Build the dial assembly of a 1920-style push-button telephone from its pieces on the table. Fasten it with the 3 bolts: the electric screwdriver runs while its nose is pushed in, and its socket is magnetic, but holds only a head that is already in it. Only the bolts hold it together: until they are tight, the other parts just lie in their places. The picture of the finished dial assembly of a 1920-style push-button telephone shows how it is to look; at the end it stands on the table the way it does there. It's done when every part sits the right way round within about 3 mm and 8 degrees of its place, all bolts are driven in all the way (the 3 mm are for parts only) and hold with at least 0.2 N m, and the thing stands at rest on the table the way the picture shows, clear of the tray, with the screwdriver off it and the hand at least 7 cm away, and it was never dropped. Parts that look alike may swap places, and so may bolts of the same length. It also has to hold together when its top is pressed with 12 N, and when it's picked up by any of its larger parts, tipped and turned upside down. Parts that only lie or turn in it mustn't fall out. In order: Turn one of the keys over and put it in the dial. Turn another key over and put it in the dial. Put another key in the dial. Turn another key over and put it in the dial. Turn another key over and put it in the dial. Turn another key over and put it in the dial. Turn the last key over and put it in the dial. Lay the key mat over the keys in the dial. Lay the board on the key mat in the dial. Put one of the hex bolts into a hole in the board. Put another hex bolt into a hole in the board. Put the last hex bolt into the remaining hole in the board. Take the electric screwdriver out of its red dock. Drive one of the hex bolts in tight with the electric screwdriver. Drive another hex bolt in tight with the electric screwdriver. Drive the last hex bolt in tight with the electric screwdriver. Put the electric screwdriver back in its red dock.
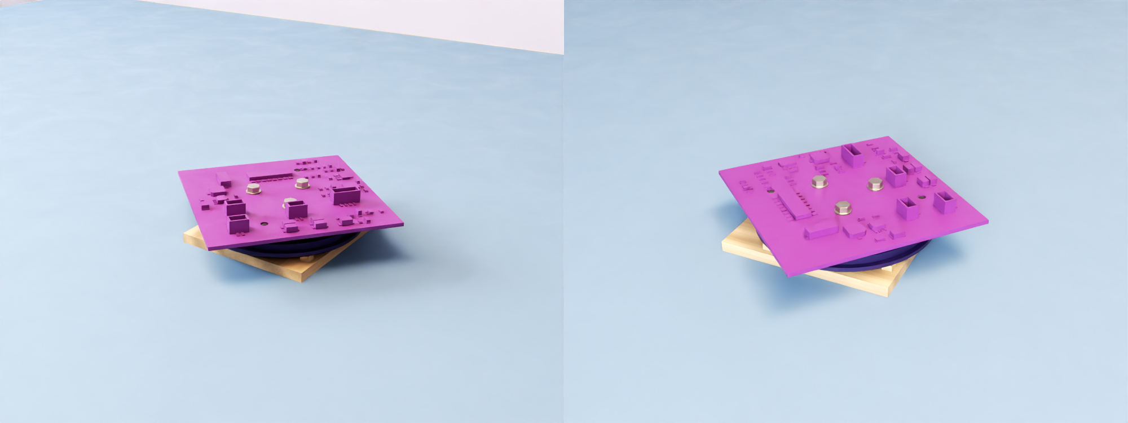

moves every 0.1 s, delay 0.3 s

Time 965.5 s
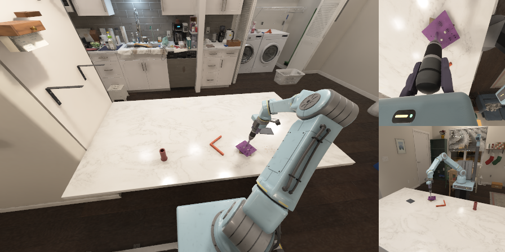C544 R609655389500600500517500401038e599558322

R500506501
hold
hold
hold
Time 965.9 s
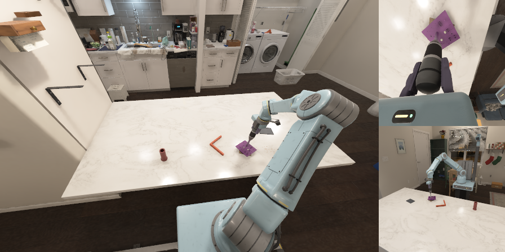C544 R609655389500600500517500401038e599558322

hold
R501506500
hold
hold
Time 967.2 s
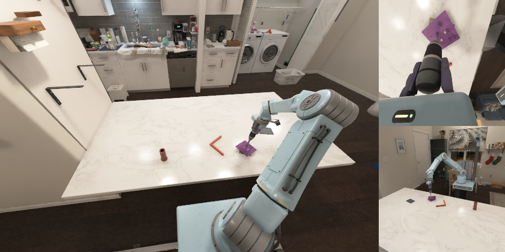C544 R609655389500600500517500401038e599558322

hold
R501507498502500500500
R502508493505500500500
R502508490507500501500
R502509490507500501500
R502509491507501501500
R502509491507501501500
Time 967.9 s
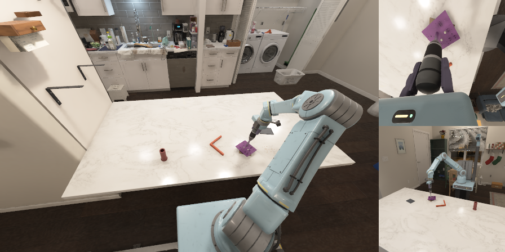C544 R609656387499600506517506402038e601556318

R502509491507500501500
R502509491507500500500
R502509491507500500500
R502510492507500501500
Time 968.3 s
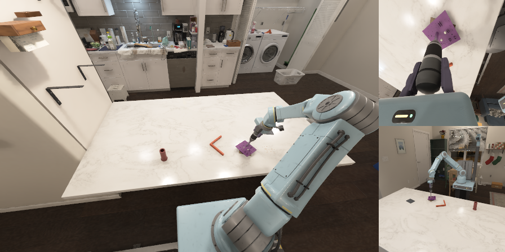C544 R610657382497599517516517403038e604554311

R502510491507500501500
R502510491508500500500
R502509492507501500500
R502508492507501500500
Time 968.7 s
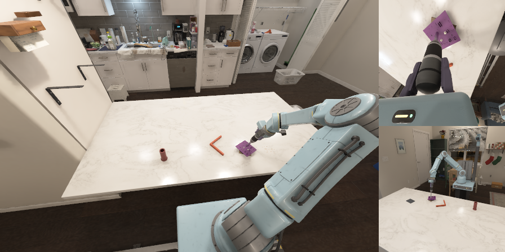C544 R611658378495596528516528405038e608553305

R502506492506501500500
R501504493506501500500
R501502494505500500500
R501501494505500500500
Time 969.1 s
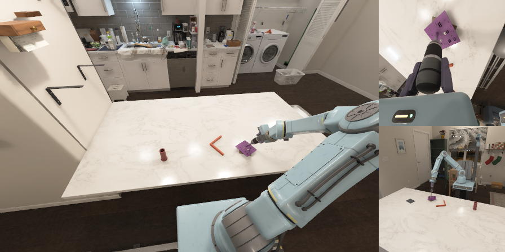C544 R612660373493592539515540410038e612553298

R501497496504500500500
R501490498
R498486503497500499500
R494487508492500499500
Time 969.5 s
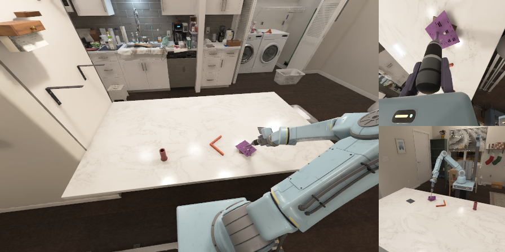C544 R612661370492589546515547413038e614553293

R490489514489500498500
R489488515487500498500
R488487515487500498500
R488487515486500497500
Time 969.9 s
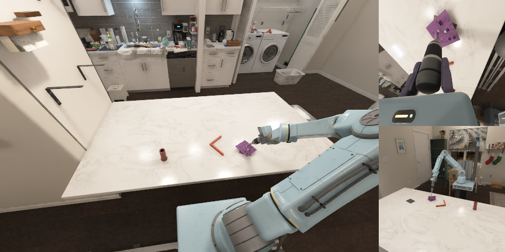C544 R610656372493592538515539409038e608549298

R489487515486500497500
R489487516486500498500
R491490514489500498500
R493492511491500498500
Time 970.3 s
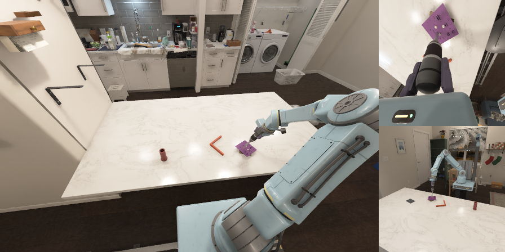C544 R605651379498598517517518403038e599548309

R495494506495500499500
hold
hold
hold
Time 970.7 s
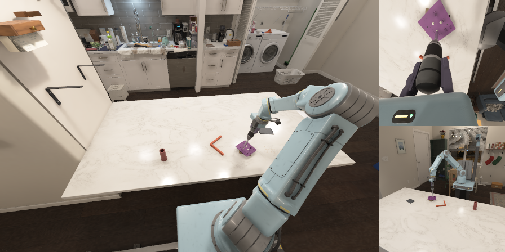C544 R601647384501600501517501401038e595550316

hold
hold
hold
hold
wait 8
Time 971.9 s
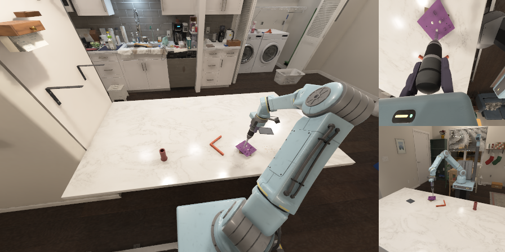C544 R601647384501600501517501401038e595550316

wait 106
R500500501
R500503502
R501504502
R501503502
R501503502
R501504502
R501504501
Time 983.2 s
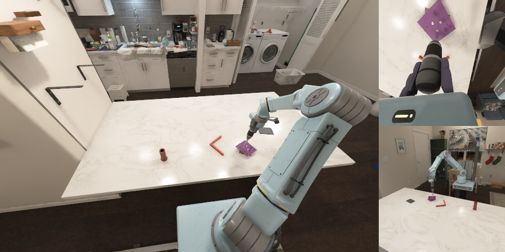C544 R602648385501600501517501401038e595551317

R500504501
R500504501
R501504501
R501503500
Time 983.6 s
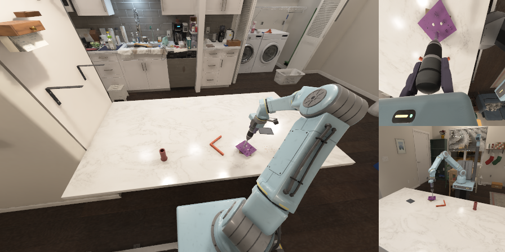C544 R602651386501600501517501401038e596553319

R500502499
R500502498499500500500
R501503497
R501503498
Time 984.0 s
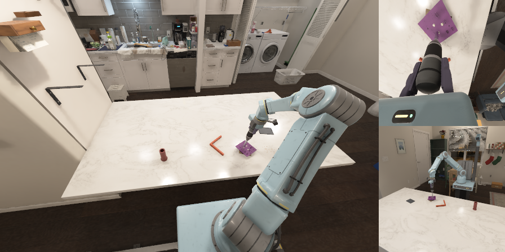C544 R602652386501600501517501401038e596554319

R501503497
R500504498
R500504499
R499504500
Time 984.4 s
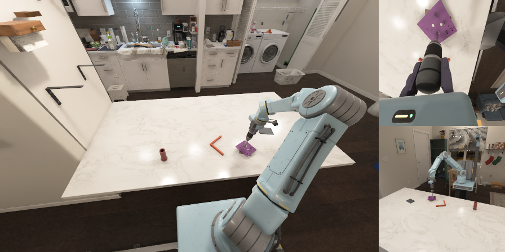C544 R603653385501600501517501401038e597554319

R499504501
R500504502
R501505502
R501505501
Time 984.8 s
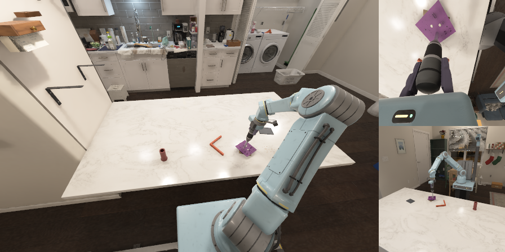C544 R602653385501600499517499401038e597554320

R501504501
R501505501
R501505501
hold
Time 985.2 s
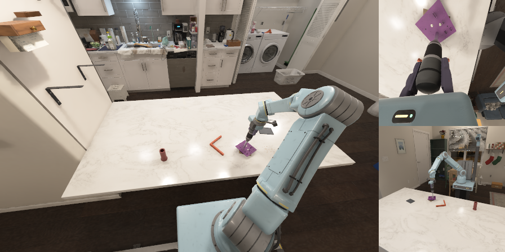C544 R602654385500600499517499401038e597555320

R501505500
hold
R501505501
hold
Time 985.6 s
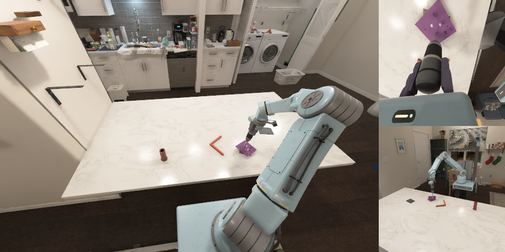C544 R602654385500600499517499401038e597555320

R501505501
R501505501
R500505501
hold
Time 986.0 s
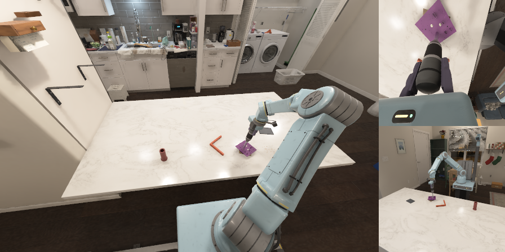C544 R602655385500600499517499401038e597555320

R501505501
R501505501
hold
R500506501
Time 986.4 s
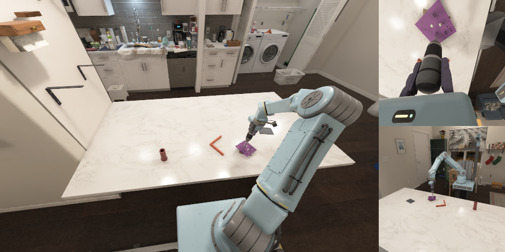C544 R602655385500600499517499401038e597555321

hold
hold
hold
R501506501
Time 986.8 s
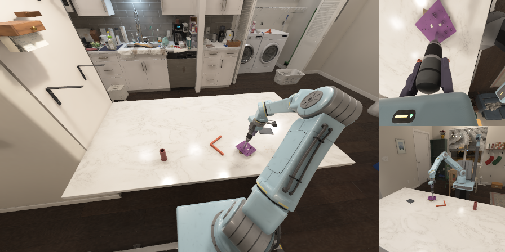C544 R602655385501600499517499401038e597555321

hold
hold
R500506501501500500500
hold
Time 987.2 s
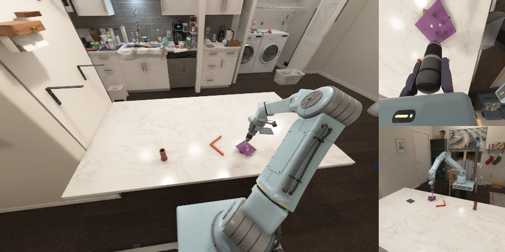C544 R602655385500600499517499401038e597555321

hold
R500507502
hold
hold
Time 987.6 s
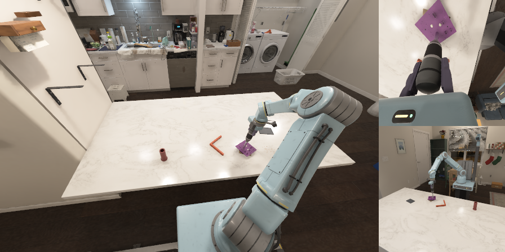C544 R602655385500600499517499401038e597555321

hold
hold
hold
hold
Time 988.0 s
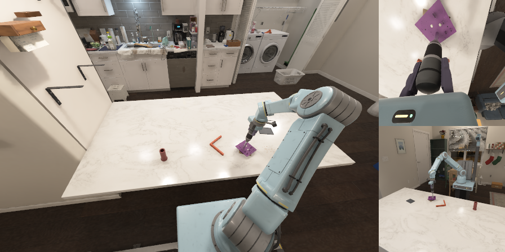C544 R602655385500600499517499401038e597555321

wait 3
R500506504500500500500
R499505508496500499500
R499505512494500499500
R499505512494500499500
R499505511494500499500
R498506512494499498500
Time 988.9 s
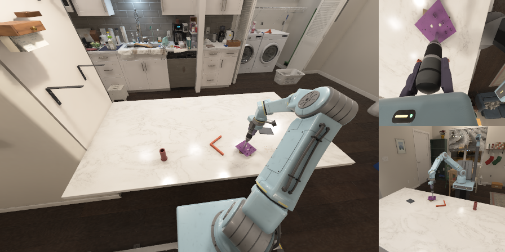C544 R602655387501600494517494402038e595558325

R498506512494500498500
R498507512494500499500
R499507513493500499500
R499507513493500499500
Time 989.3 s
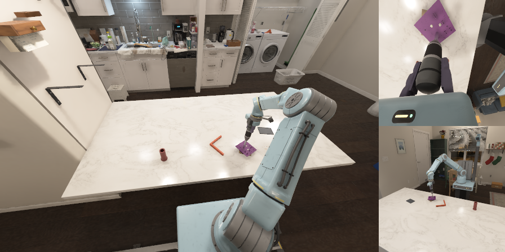C544 R601655392503598483517483403038e592563333

R499507512494500499500
R499506511494500499500
R499506512494499498500
R499505511494499498500
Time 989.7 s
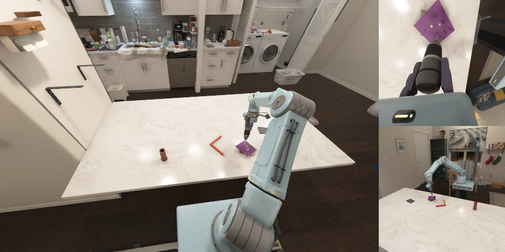C544 R600655397505596471516471406038e588571341

R499503510495500499500
R500501509496500499500
R499501508496500499500
R499500507496500499500
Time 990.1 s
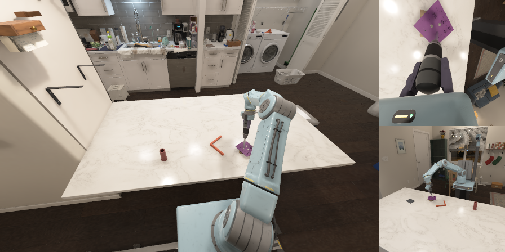C544 R599656402507592461516460410038e583580348

R499495506
R500488503499500499500
R501486496502500500500
R502490488507500501500
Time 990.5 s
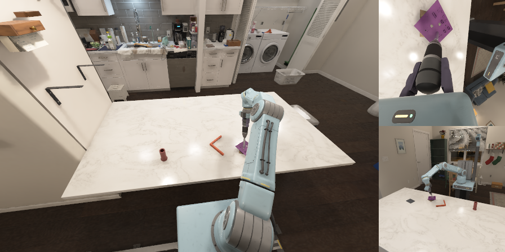C544 R599656405508589454515454413038e579587352

R503493481512500502500
R502492479514500502500
R501491479514500502500e520462463
R501491479514500503500
